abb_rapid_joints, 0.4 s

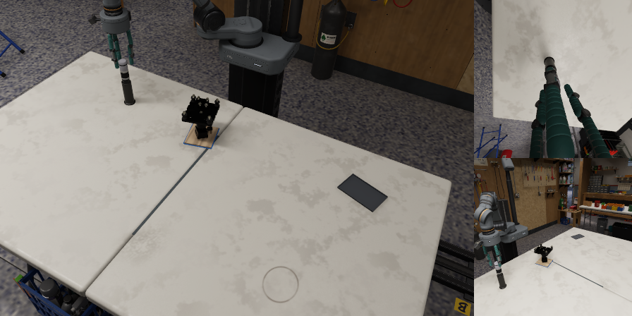R joints 56 -20 24 87 -23 81 153, 460 -347 203, 0 0 -100, 52 85 1, 53. Torso joints 686. Base. Camera 1547 648 1098, -65 -29 -71, -44 90 4
MoveAbsJ [55.5,-20.3,24.4,87.0,-22.7,81.4,153.0], vmax, fine, tool0;
g_MoveTo 52.9;
Set_torso [686.5];
Set_base [0.0,0.0,0.0];

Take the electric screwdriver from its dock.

MoveAbsJ [55.6,-20.6,26.3,92.7,-19.9,72.0,156.8], vmax, fine, tool0;
Set_base [0.0,0.2,0.0];
